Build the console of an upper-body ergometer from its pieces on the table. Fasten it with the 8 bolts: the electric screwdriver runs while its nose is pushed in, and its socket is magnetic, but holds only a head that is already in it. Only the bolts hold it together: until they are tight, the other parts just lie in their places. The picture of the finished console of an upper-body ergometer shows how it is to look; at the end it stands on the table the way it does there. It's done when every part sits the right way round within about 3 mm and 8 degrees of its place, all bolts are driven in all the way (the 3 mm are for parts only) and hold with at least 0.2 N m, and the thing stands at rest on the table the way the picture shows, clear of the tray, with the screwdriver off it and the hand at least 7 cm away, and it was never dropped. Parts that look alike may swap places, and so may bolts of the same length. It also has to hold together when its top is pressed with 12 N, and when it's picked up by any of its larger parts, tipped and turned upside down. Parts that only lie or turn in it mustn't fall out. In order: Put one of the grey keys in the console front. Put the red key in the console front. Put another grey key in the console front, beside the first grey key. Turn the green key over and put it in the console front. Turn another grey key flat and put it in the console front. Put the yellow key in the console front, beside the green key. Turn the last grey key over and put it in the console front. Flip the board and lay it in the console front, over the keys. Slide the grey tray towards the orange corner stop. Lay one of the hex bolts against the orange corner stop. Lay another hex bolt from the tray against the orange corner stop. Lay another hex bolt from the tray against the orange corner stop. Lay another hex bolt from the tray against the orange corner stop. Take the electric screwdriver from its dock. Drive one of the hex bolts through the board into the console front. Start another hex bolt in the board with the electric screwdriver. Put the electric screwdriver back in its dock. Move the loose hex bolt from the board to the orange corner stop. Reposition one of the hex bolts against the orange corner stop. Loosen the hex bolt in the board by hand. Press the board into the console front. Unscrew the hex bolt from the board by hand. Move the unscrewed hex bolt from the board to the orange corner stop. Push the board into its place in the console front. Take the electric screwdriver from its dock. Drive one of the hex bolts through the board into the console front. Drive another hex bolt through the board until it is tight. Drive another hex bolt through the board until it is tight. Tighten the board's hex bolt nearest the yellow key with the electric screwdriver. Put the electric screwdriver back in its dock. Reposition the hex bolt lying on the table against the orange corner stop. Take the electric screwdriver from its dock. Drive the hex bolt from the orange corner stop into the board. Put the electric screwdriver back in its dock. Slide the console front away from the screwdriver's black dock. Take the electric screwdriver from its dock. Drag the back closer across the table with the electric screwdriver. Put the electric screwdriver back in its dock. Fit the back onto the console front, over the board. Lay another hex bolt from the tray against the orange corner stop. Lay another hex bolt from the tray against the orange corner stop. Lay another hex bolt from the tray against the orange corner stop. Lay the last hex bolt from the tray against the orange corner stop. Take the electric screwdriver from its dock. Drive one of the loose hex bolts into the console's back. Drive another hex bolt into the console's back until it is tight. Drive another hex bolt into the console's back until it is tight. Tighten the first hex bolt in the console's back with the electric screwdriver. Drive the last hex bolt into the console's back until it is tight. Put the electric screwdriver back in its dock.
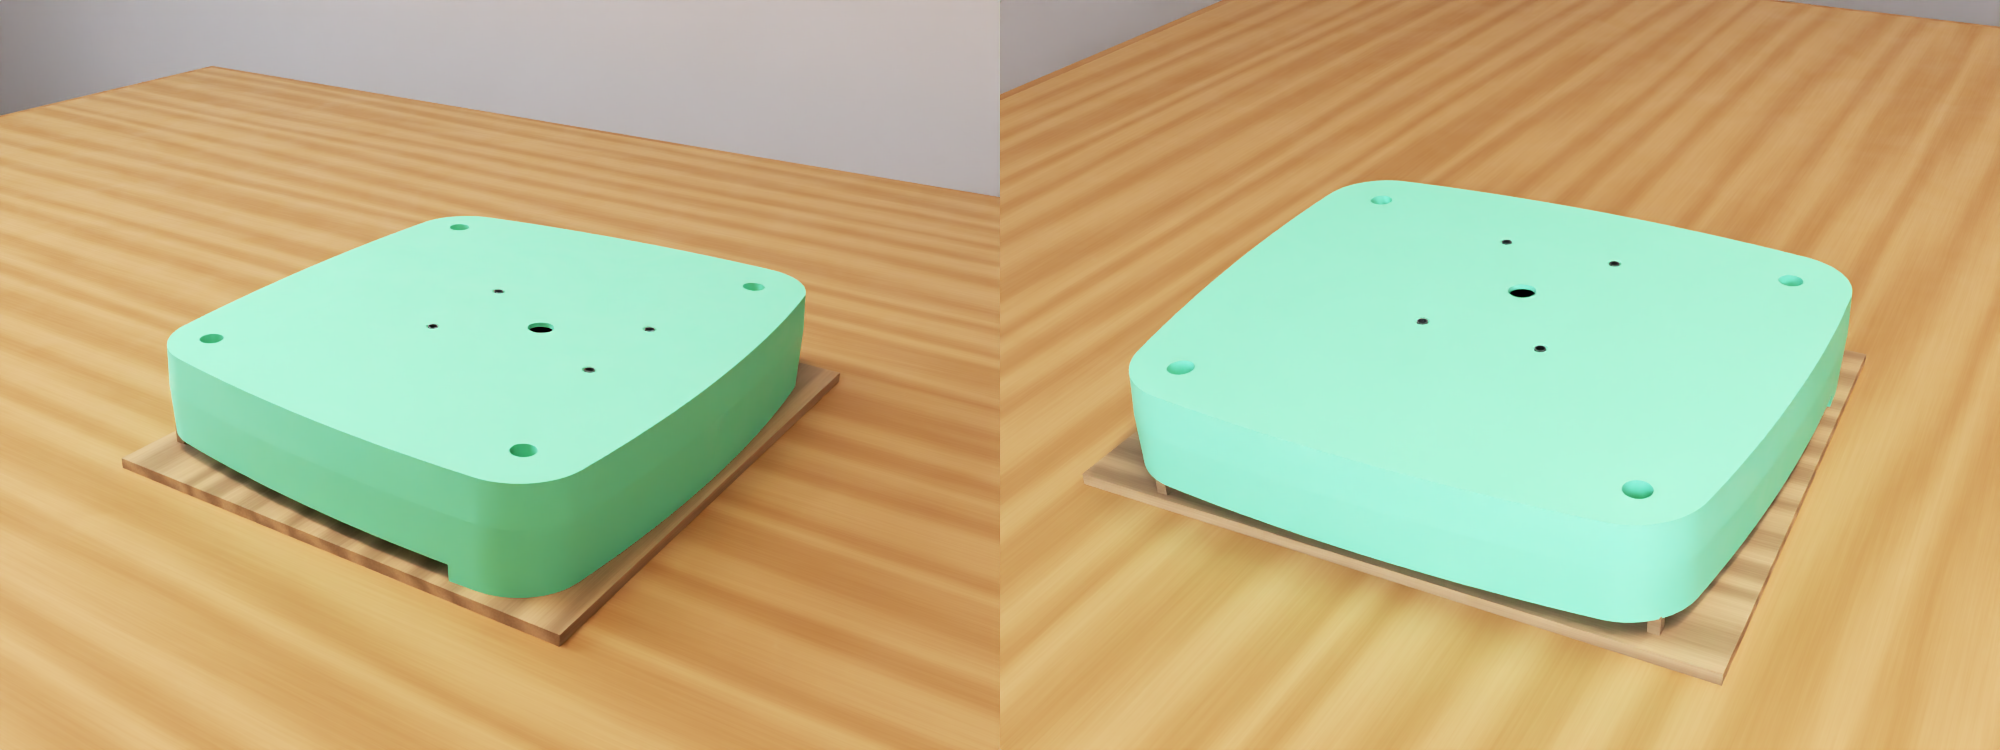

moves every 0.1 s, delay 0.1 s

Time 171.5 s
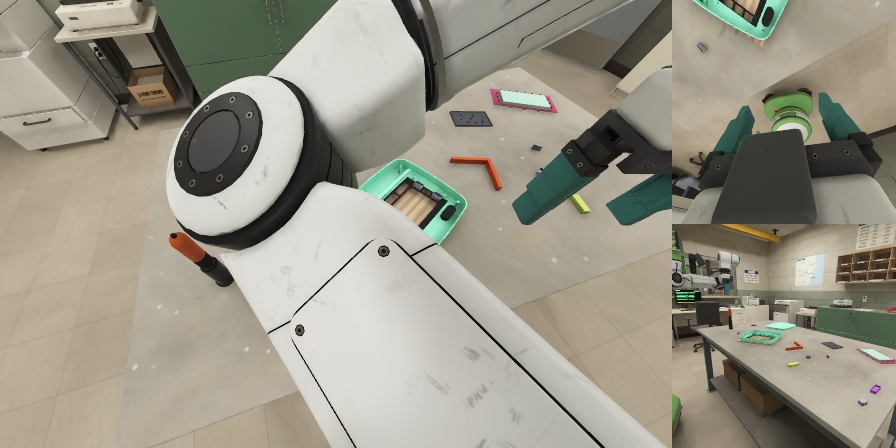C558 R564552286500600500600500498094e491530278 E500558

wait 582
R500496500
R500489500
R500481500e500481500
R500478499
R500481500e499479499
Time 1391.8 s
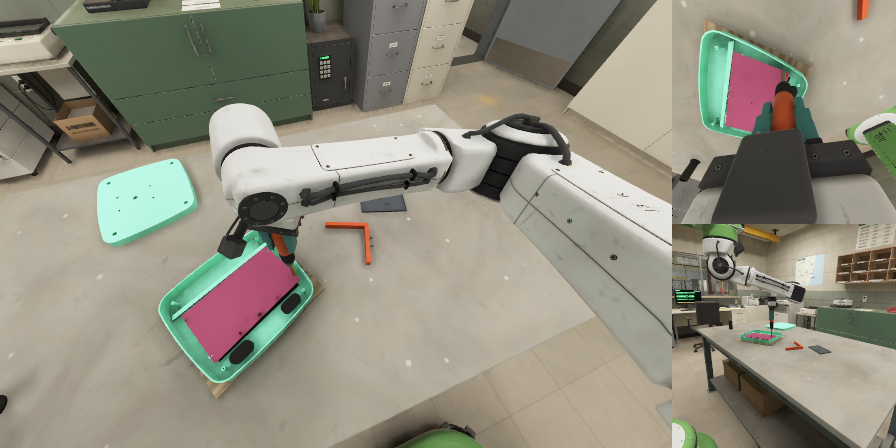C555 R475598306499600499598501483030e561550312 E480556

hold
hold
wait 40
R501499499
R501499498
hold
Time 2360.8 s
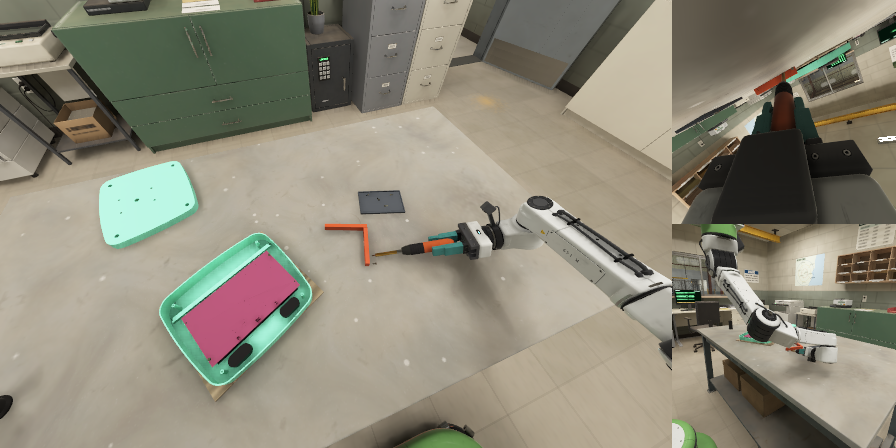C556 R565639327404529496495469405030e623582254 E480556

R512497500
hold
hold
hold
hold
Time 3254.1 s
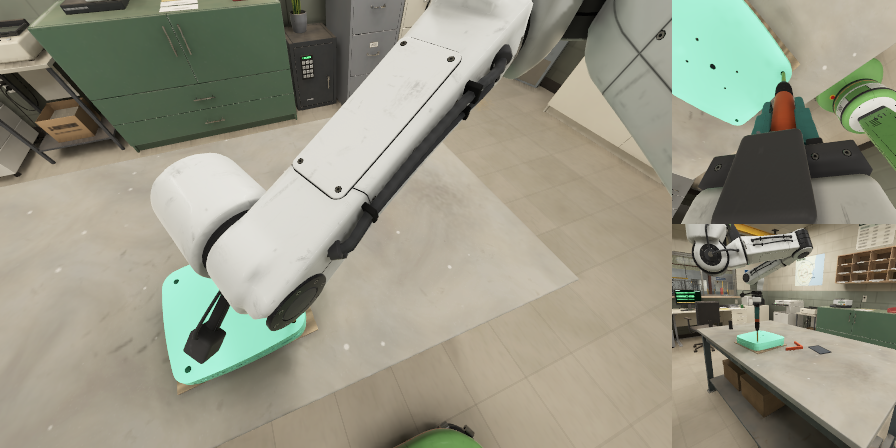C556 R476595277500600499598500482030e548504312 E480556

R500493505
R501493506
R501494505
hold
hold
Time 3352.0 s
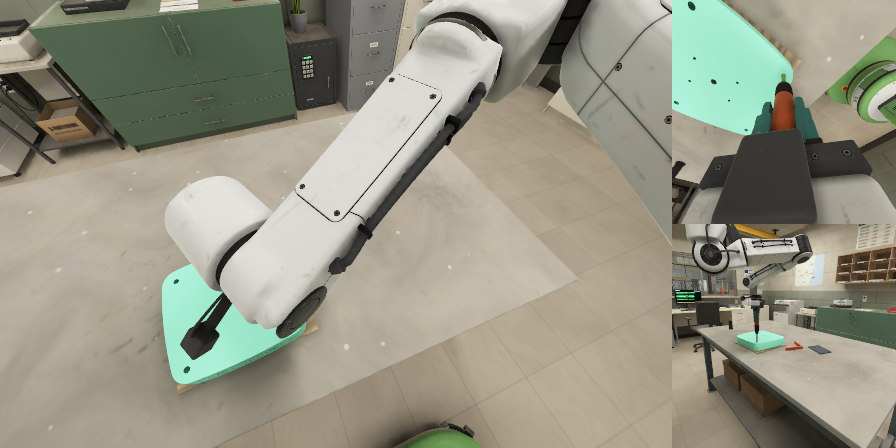C556 R475601276499600499593500464030e546509313 E480556

hold
hold
hold
hold
hold
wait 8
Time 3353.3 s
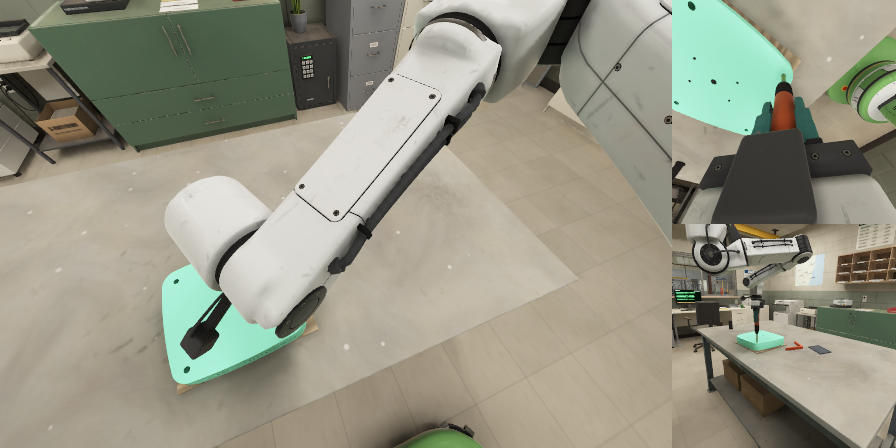C556 R475601276499600499593500464030e546509313 E480556

hold
hold
hold
hold
hold
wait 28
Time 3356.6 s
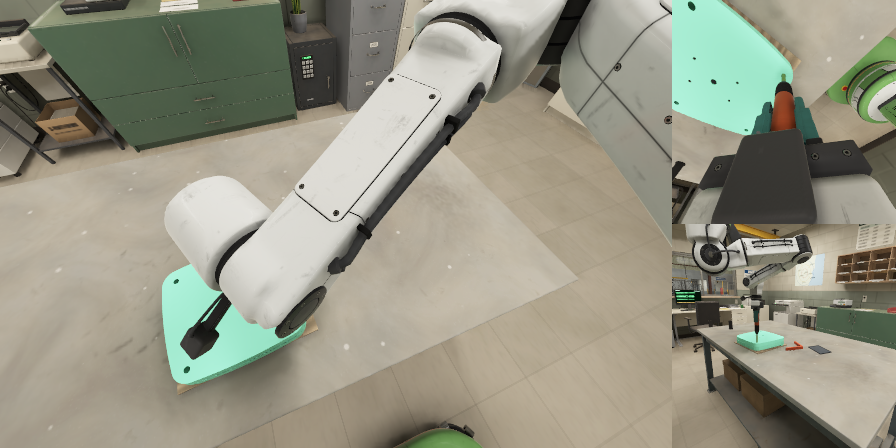C556 R475601276499600499593500464030e546509313 E480556

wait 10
R500499499
R500500498
R500500497
hold
R500501500
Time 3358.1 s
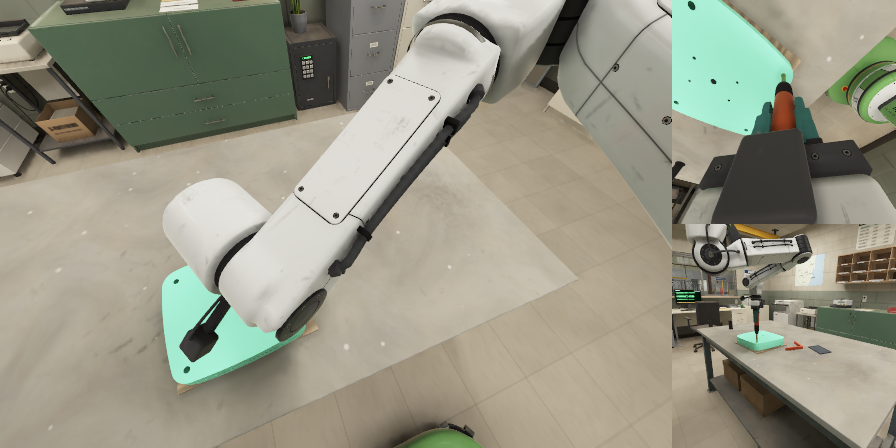C556 R475601276500600500593500464030e545509313 E480556

R501501502
R502501504
hold
R501500501
R498500499
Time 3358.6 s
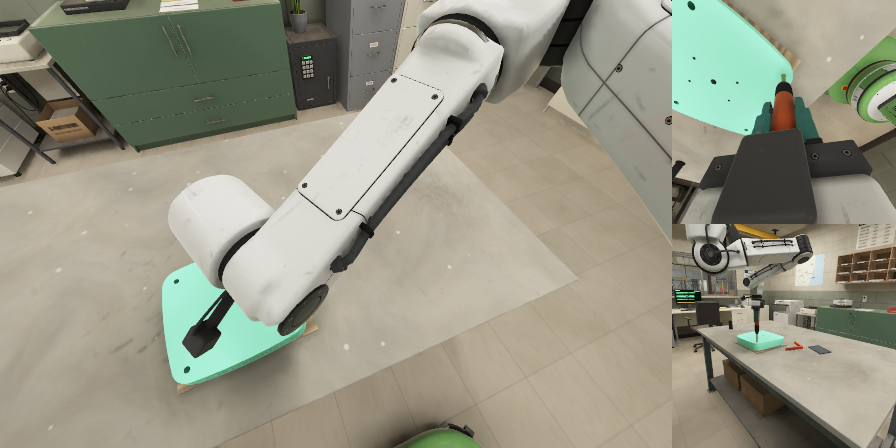C556 R475601277499600499593500464030e547509313 E480556

R497500498
R497500498
R499500499
R502500500
R504500500
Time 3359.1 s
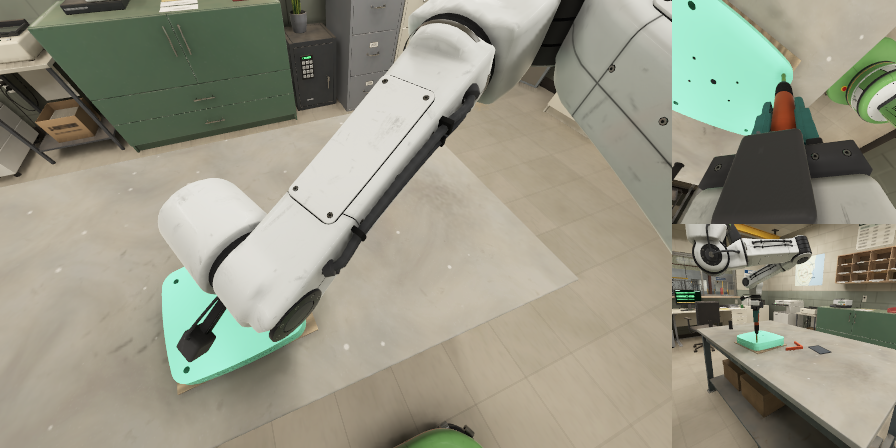C556 R474601276500600500593500464030e545509313 E480556

R504500499
R501500500
R498500501
R497500501
hold
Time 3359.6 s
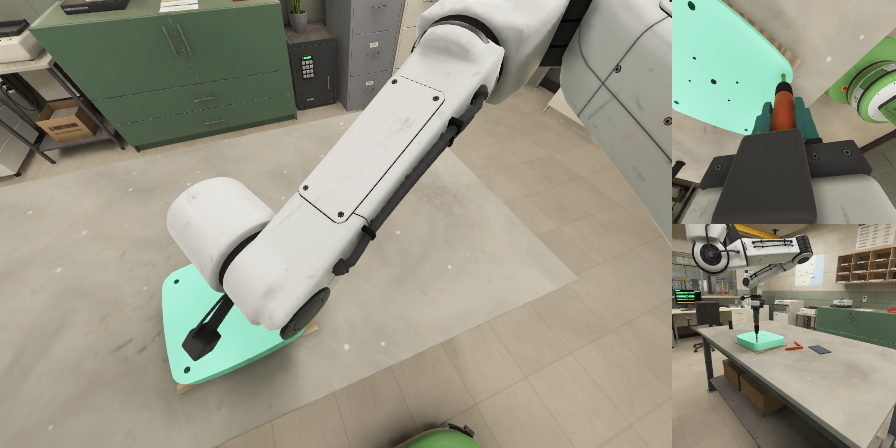C556 R475601276499600499593500464030e546509313 E480556

hold
R500500499
R501500499
hold
hold
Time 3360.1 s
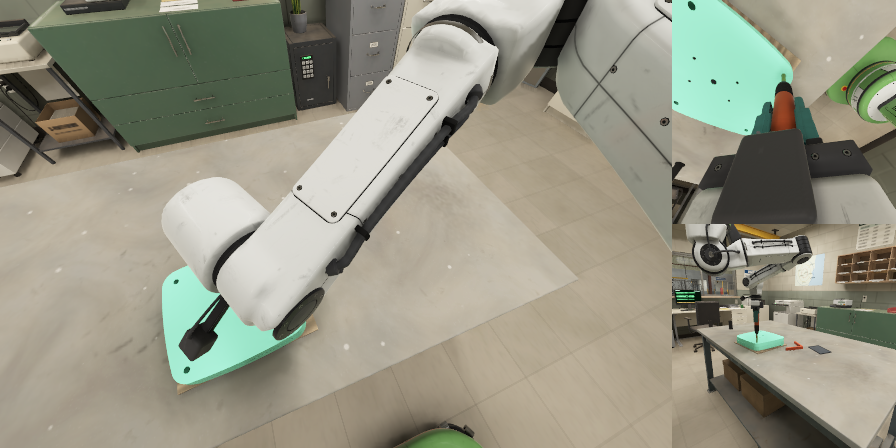C556 R475601276500600499593500464030e546509313 E480556

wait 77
R500500499
R500499498
R500500498
R500500498
hold
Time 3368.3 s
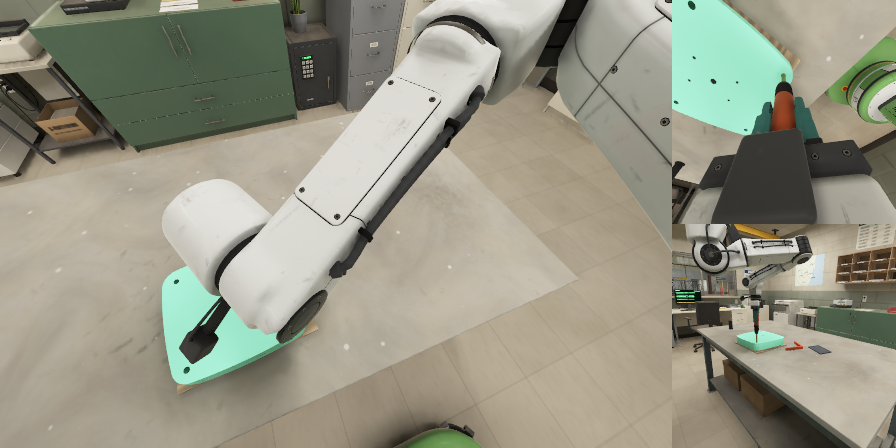C556 R475601276500600500593500464030e545509313 E480556

hold
hold
R500499500
hold
hold
hold
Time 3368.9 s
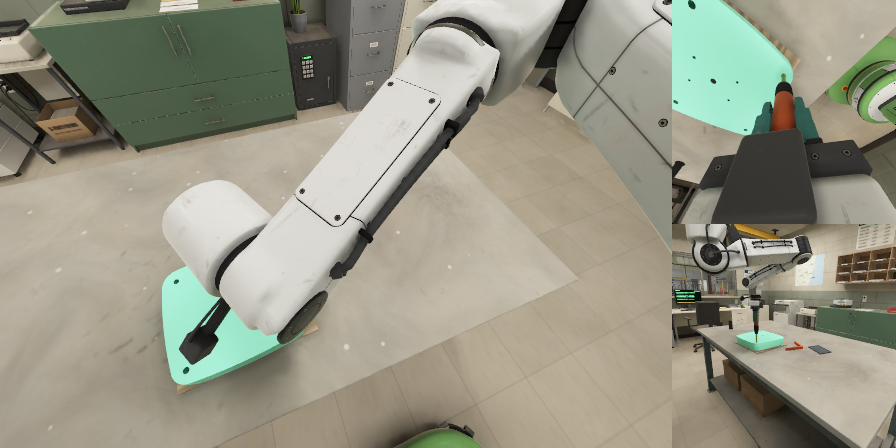C556 R475601276499600499593500464030e546510313 E480556

hold
hold
R500499499499500500500
hold
hold
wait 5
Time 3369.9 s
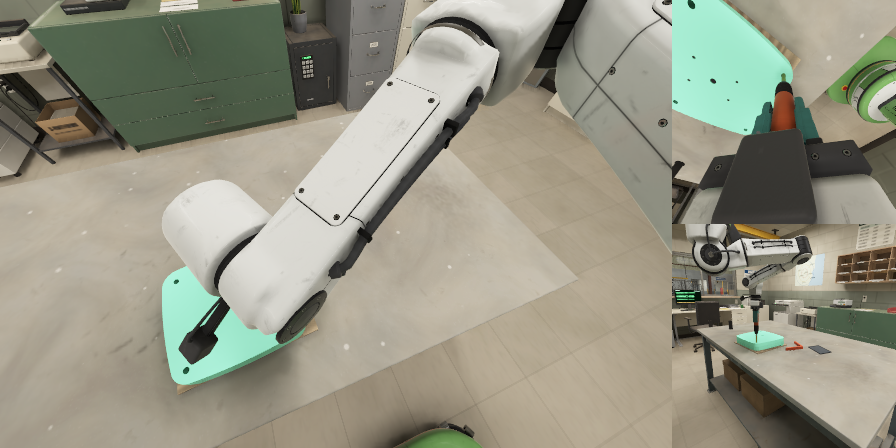C556 R475601275499600499593500464030e546510313 E480556

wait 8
R500499501
R501500504
R502500505
hold
R501500502
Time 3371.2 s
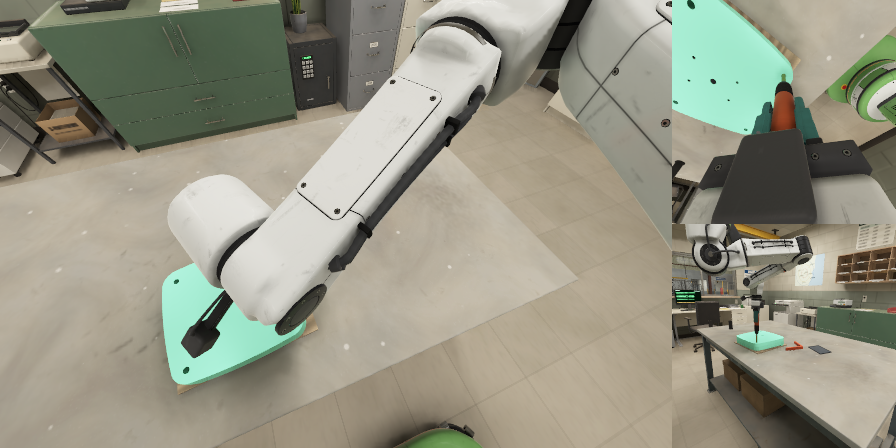C556 R475601277499600497593500464030e547510313 E480556

hold
hold
hold
hold
hold
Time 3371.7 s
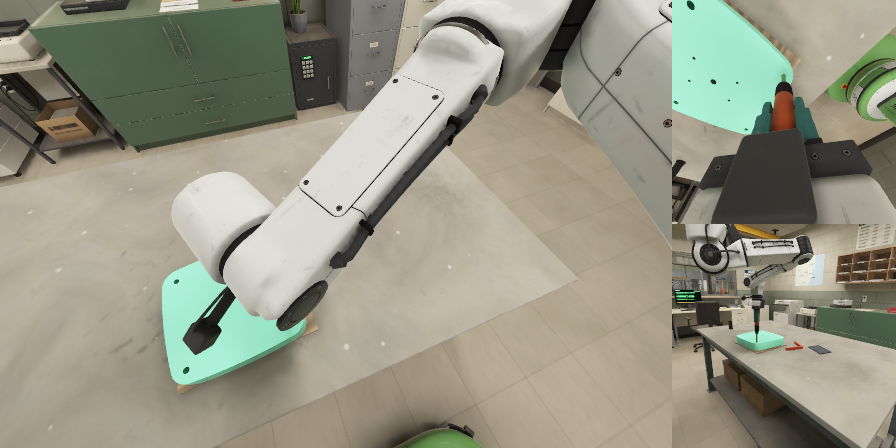C556 R475601277499600497593500464030e548510313 E480556

hold
hold
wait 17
R500500500
R500499499
R500499498
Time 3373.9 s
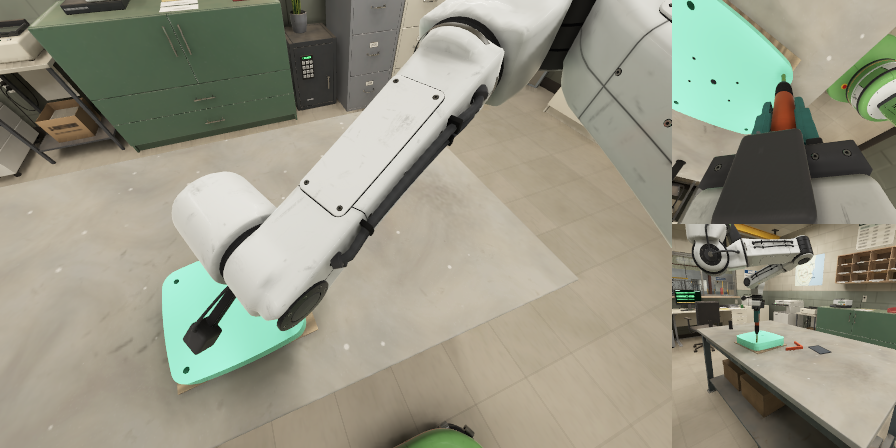C556 R475601277499600498593500464030e547510313 E480556

hold
hold
hold
hold
hold
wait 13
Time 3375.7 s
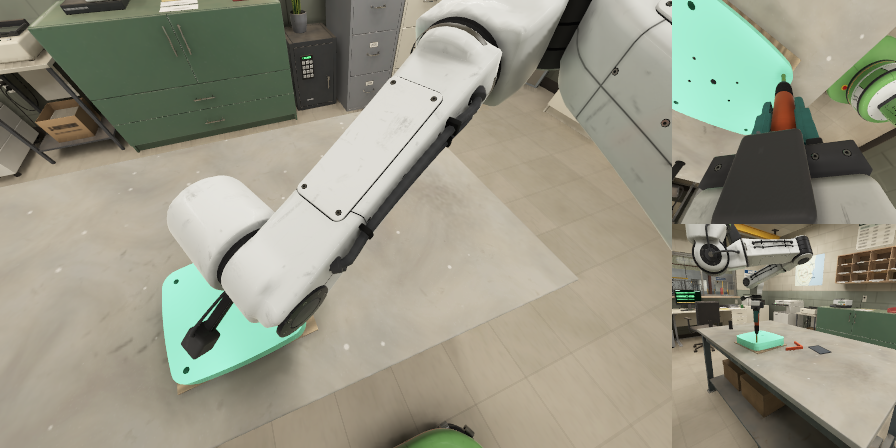C556 R475601276499600498593500464030e547510313 E480556

hold
hold
hold
R500499500501500499500
hold
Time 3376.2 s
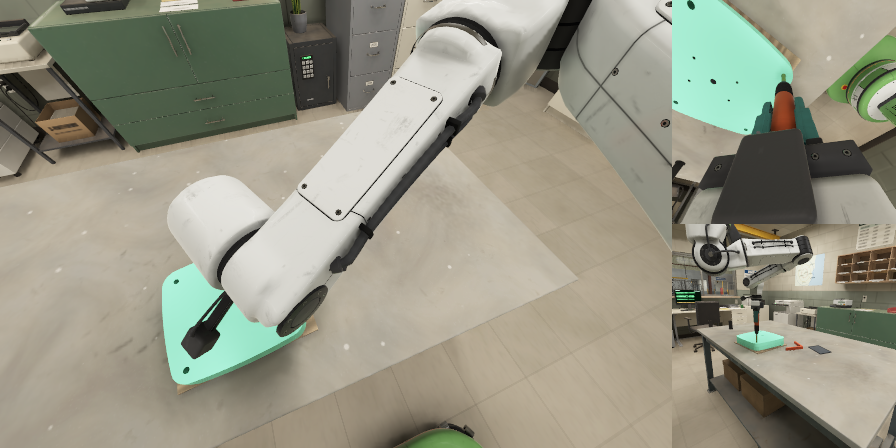C556 R475601276499600498593500464030e546510313 E480556

hold
R501499501501500500500
hold
hold
hold
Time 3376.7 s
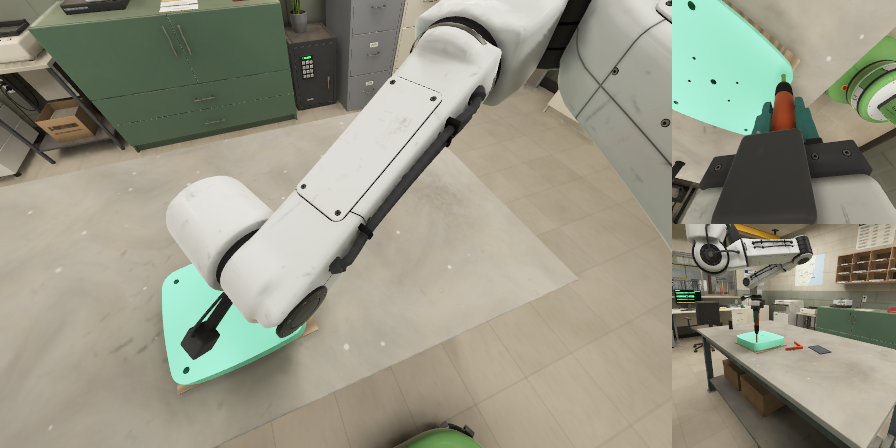C556 R475601276499600499593500464030e547510313 E480556

hold
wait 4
R500500500
hold
hold
hold
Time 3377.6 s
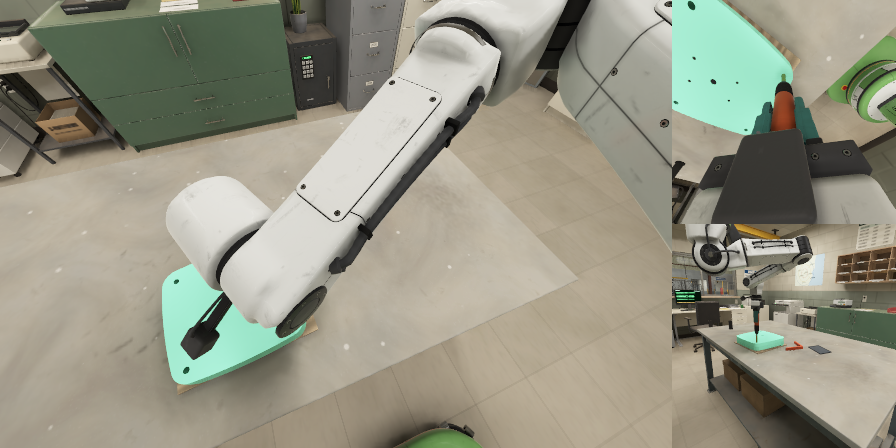C556 R475601276499600499593500464030e546510313 E480556

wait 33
R500500499
R500500498
hold
hold
hold
hold
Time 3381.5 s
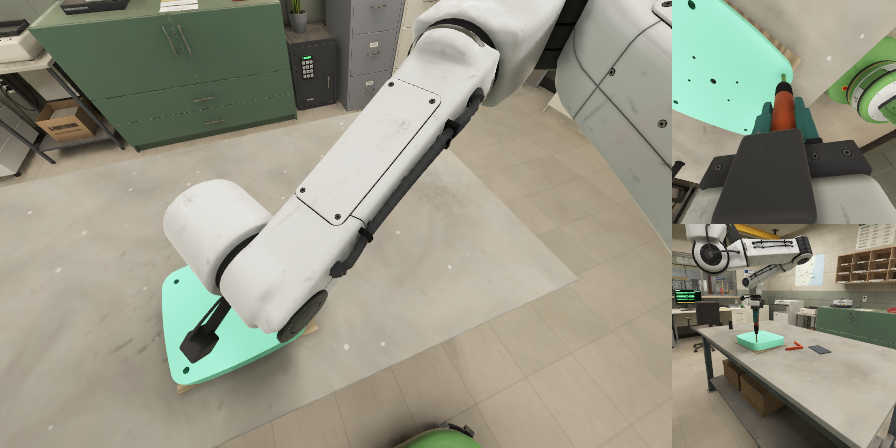C556 R475601276499600499593500464030e546510313 E480556

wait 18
R500501500
hold
R500502500
R500502500
R500503500
hold
R500503500
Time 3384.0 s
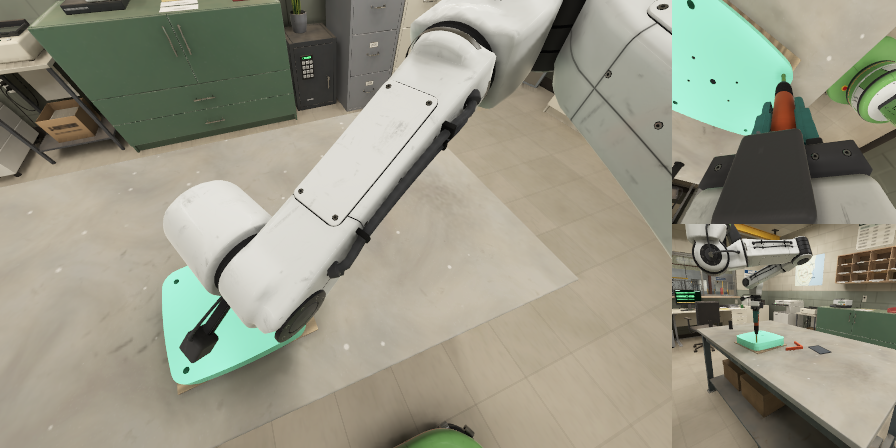C556 R475602276500600499593500464030e545510313 E480556

R500504500
hold
hold
R500503500
hold
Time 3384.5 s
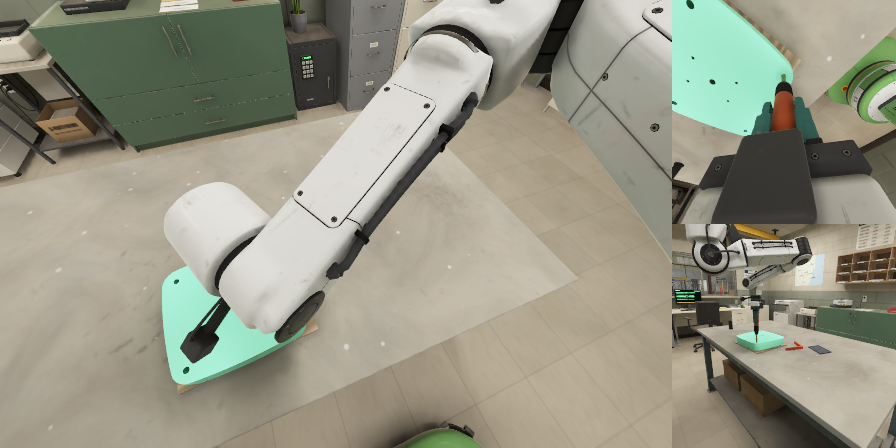C556 R475602276500600499593500464030e545511313 E480556

hold
hold
hold
hold
hold
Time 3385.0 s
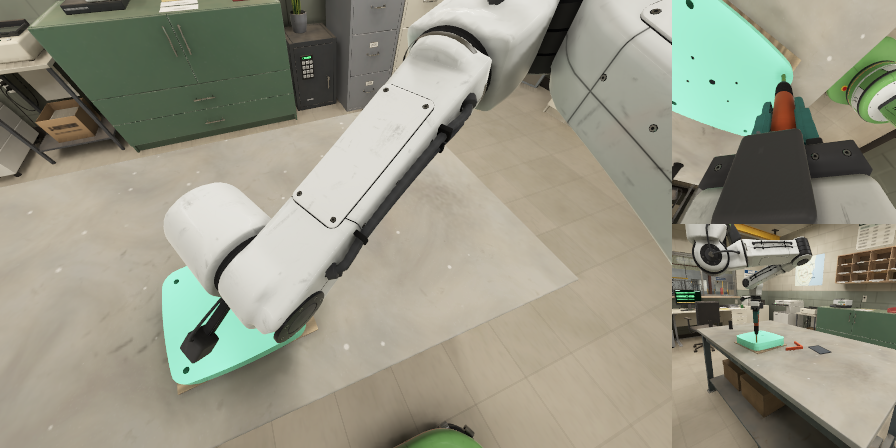C556 R475602276500600499593500464030e545511313 E480556

hold
hold
hold
hold
hold
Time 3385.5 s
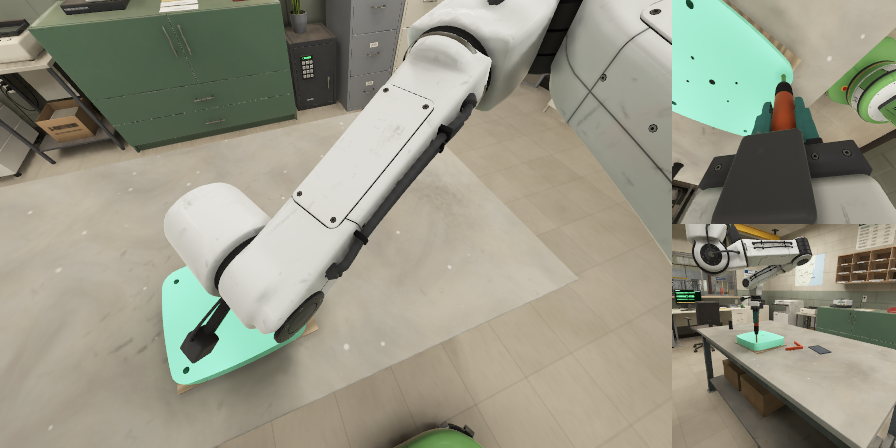C556 R475602276500600499593500464030e545511313 E480556

hold
hold
hold
hold
hold
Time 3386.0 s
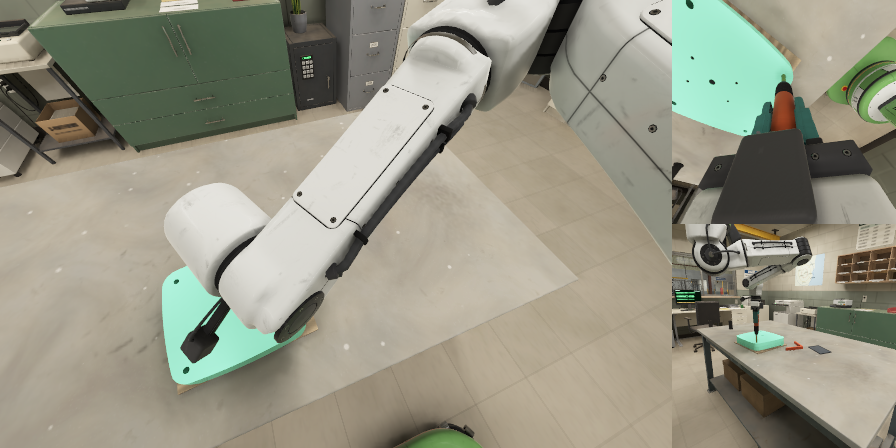C556 R475602276500600499593500464030e545511313 E480556

hold
hold
hold
hold
Re500499500
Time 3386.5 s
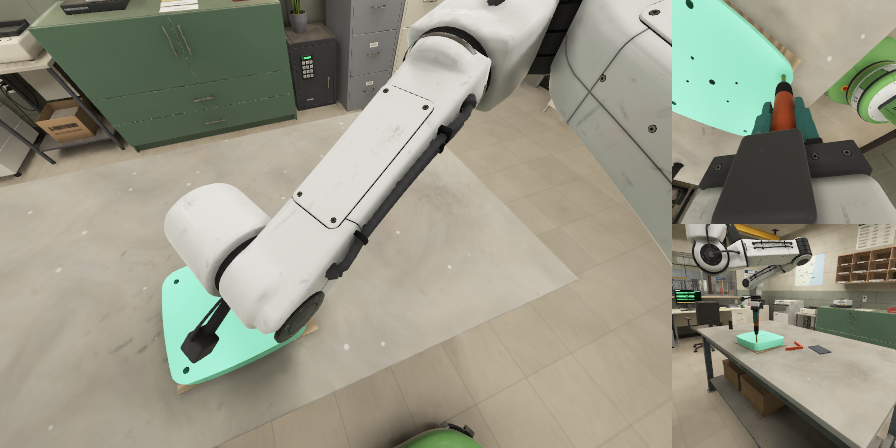C556 R475603276500600499593500464030e545511313 E480556

hold
R500502500
R500503500
R500504500
hold
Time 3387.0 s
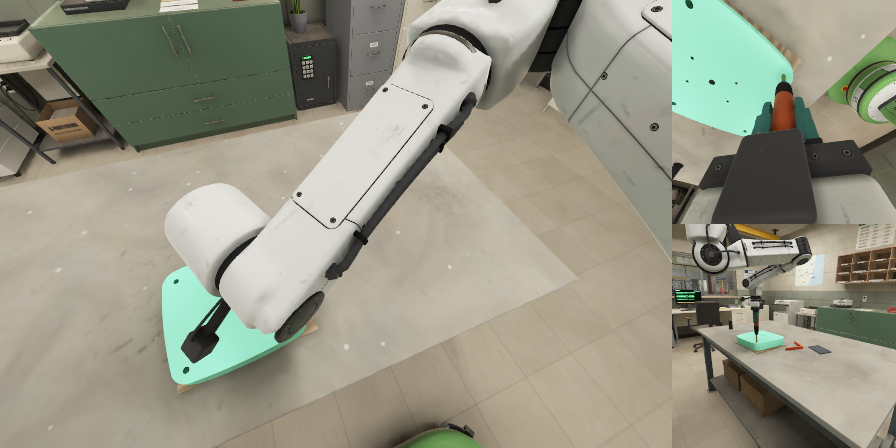C556 R475603276500600499593500464030e545511313 E480556

hold
R501503500
hold
R501503500
hold
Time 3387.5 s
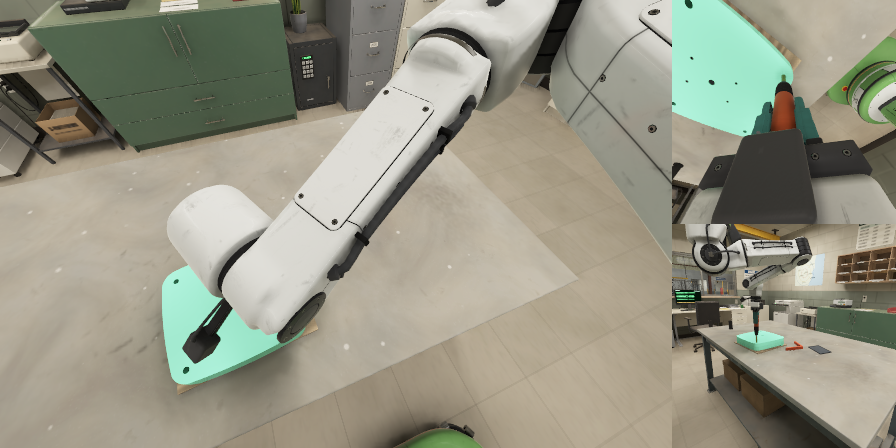C556 R475603276500600499593500464030e545511313 E480556

R501503500
hold
hold
hold
hold
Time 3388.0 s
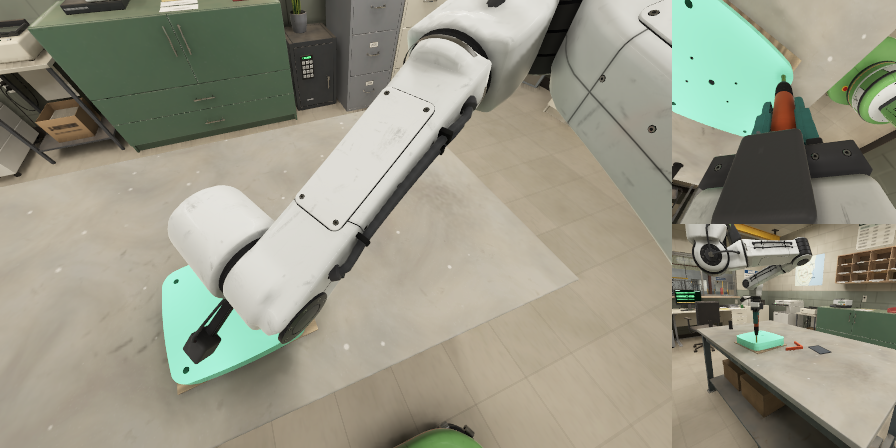C556 R475603276500600499593500464030e545511313 E480556

hold
hold
hold
hold
hold
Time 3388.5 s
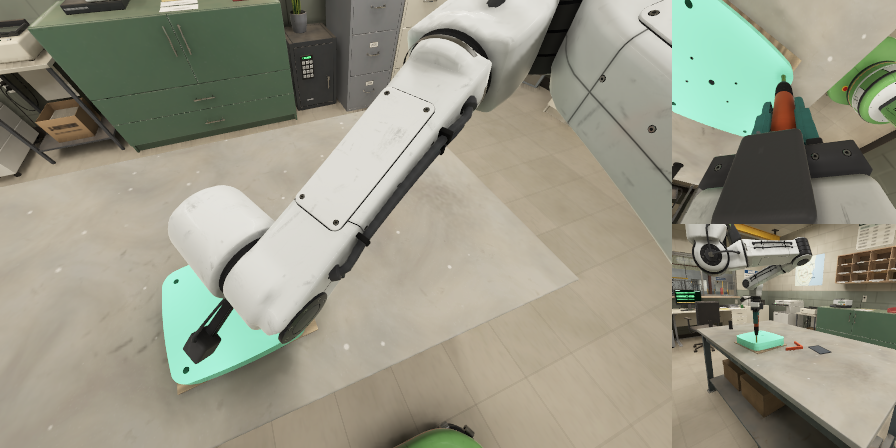C556 R475603276499600499593500464030e545511313 E480556

hold
hold
hold
hold
hold
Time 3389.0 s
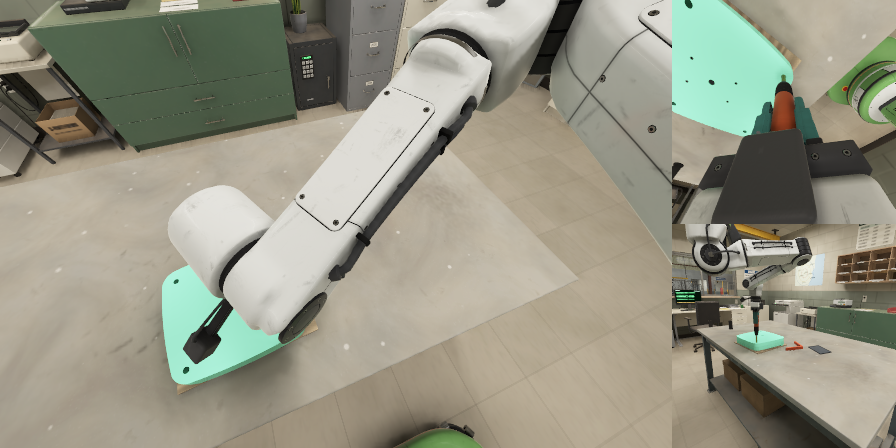C556 R475603276499600499593500464030e545511313 E480556

hold
hold
hold
hold
R500501500
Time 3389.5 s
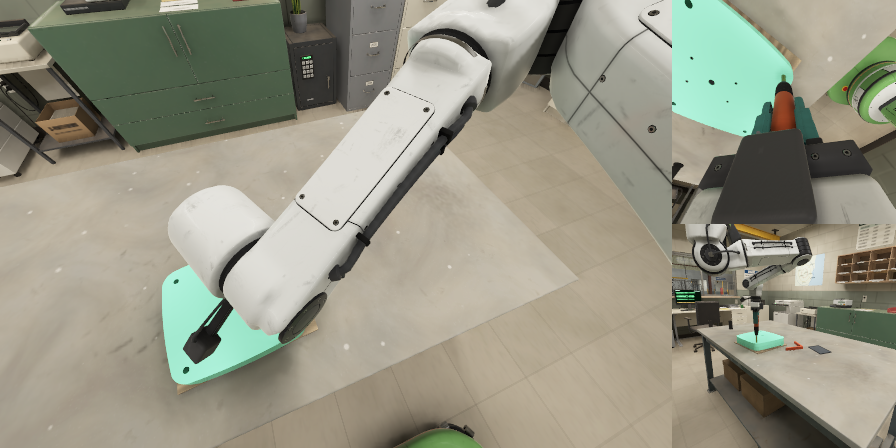C556 R475603276499600499593500464030e545511313 E480556

R501499500
R501497500
R500496500
R500493500
R500488500
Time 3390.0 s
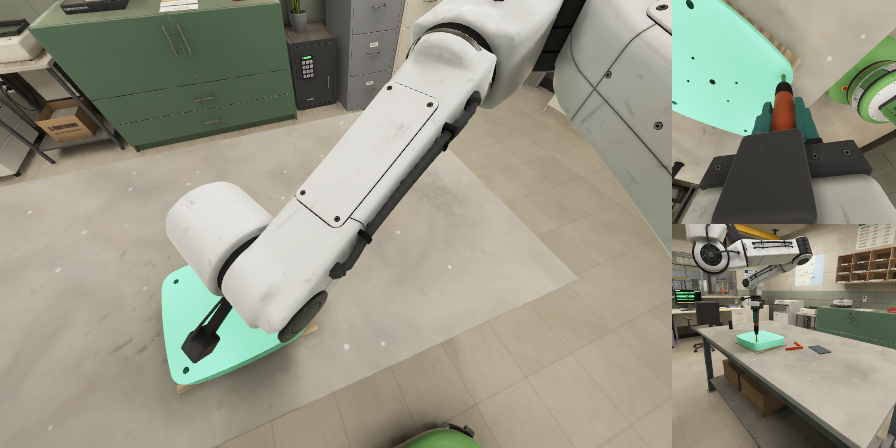C556 R475601276500600499593500464030e546510313 E480556

R502484505e507486498
R504483511
R506485515
R505488515
R502493509
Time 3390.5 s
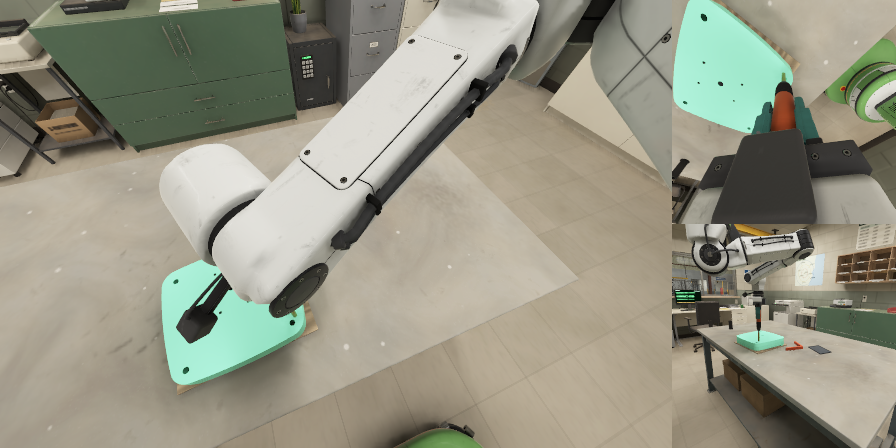C556 R476594281500600499593500464030e551504312 E480556

hold
hold
hold
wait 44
R501498501499501500500
R503493506497503501500
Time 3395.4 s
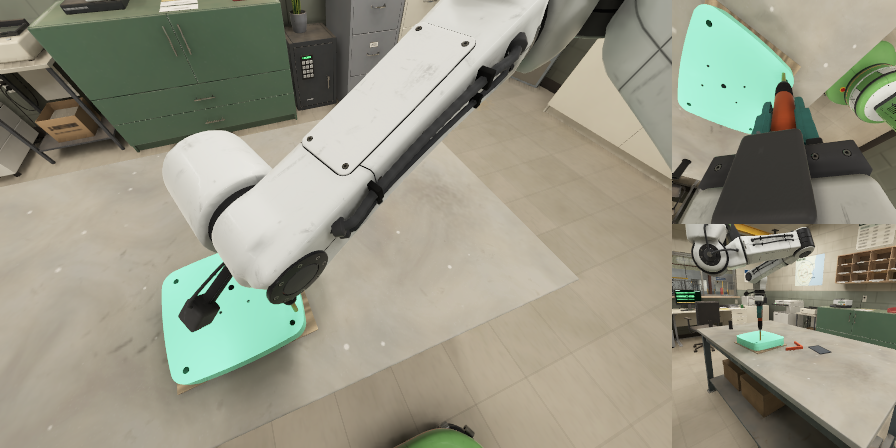C556 R477594282500600499593500464030e552504312 E480556

R505490512494506502500
R510494522490512503500e532503500
R514501530486516504500
R518503534485518505500
R519503534485519505500
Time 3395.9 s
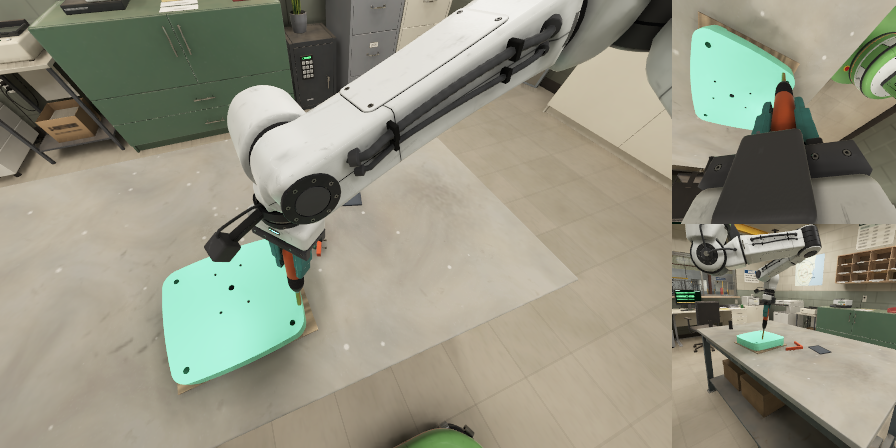C556 R483593294491598480583496445030e569509312 E480556

R521503533486519506500
R523505531486518508500e545523491
R525506529486518509500
R526506528487517509500
R526508527488517509500
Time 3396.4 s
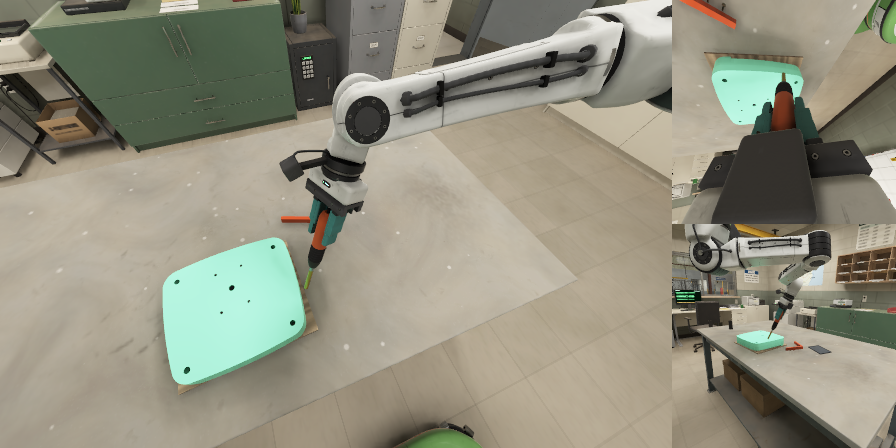C556 R495596310468587463562490422030e592522306 E480556

R527509526488517510500
R527511524489517511500
R527512522490517511500e533530477
R528512519491517511500
R529512518491517512500
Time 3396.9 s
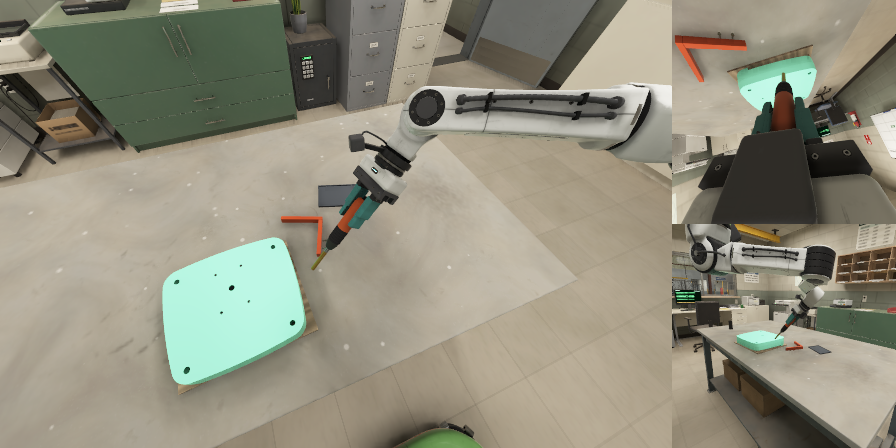C556 R507602321444573461541484410030e607535298 E480556

R529512517492517512500
R529513517492517512500
R529514515493517512500e520531470
R529515513494516512500
R529515511495516512500
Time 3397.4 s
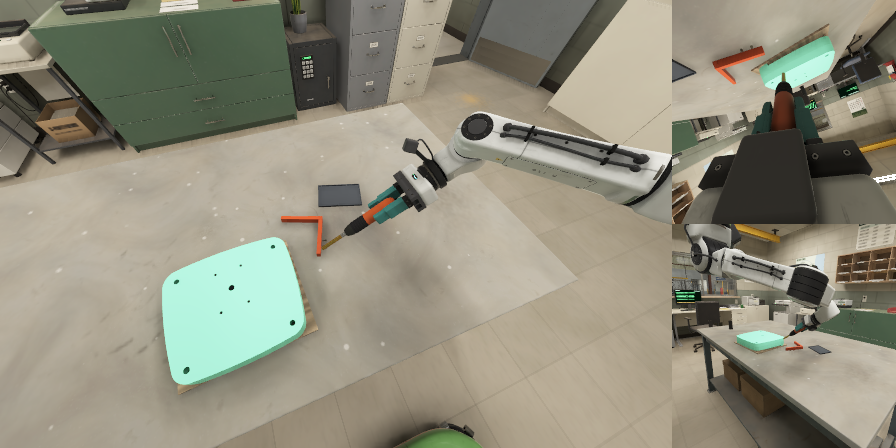C556 R524610330418551476514477404030e622555278 E480556

R529517510495516512500
R527526509496516512500
R524535508497514511500
R519539506497512509500e492535478
R515537505498510507500
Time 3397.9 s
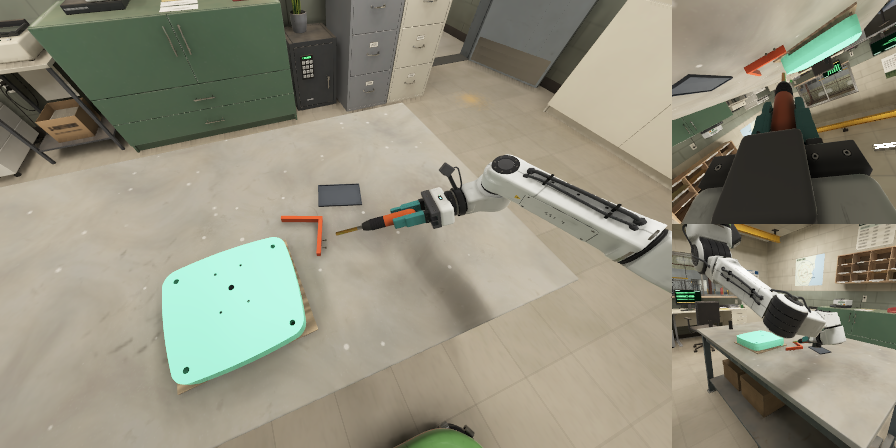C556 R538624335405532497493471405030e623574263 E480556

R508531503499507505500
R501525501499504503500
R495519500
R494515499
R496508500
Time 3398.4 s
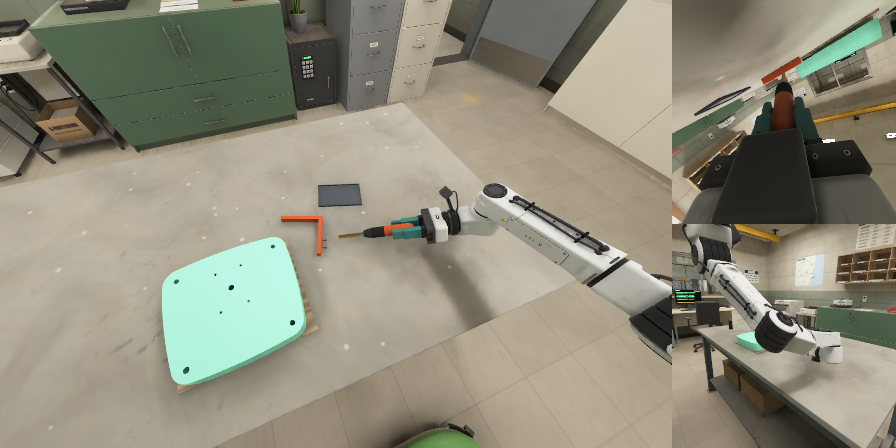C556 R538637335404528503488469406030e618583260 E480556

hold
R500499500
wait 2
R500499499500500501500
hold
R500499500
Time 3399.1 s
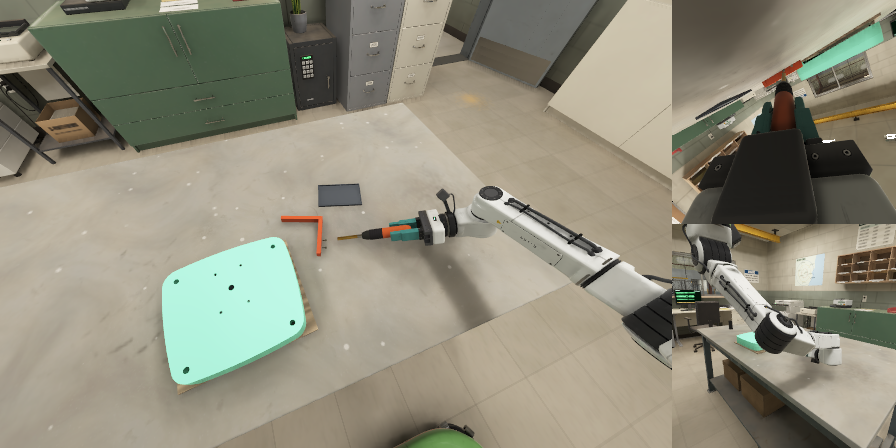C556 R538638335404528503488469406030e617583260 E480556

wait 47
R499499500
R495500500501500501500
R491500500502499500500
R488501500503499500500
R488501500503499500500
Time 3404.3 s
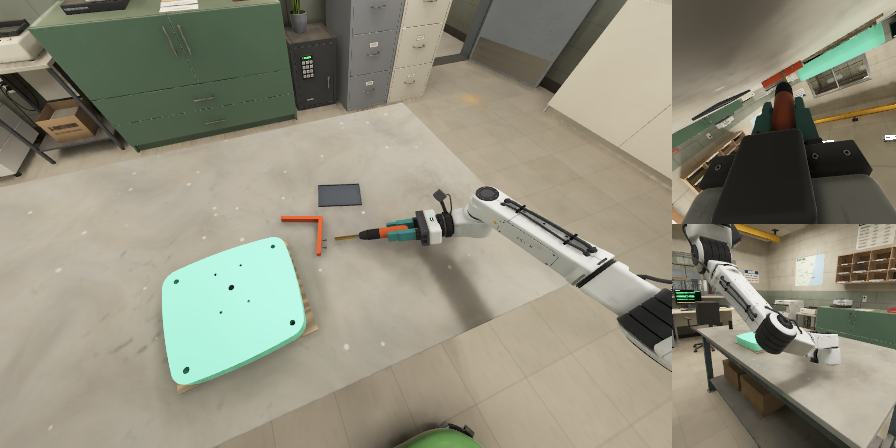C556 R535639336404528503489471405030e616584261 E480556

R489501500502499501500
R491500500502499501500
R494500500
Re501497503
R499499500500500500500
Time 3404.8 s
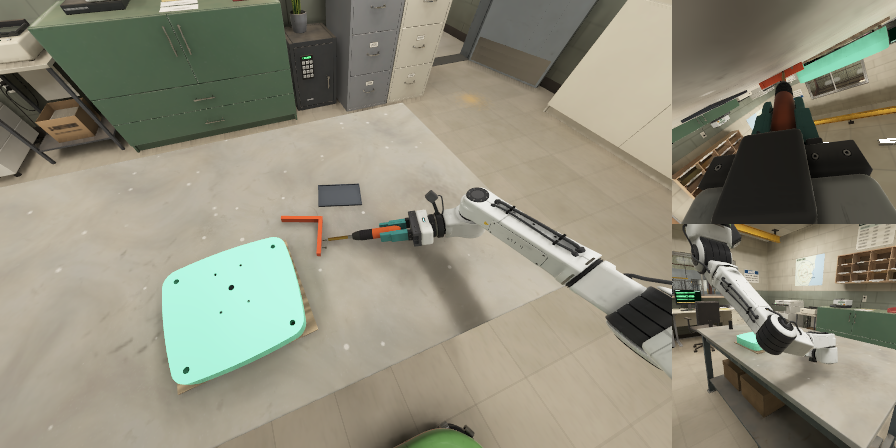C556 R531639336404528502490474404030e614586262 E480556

hold
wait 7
R500500500
R500501500
R500502500
hold
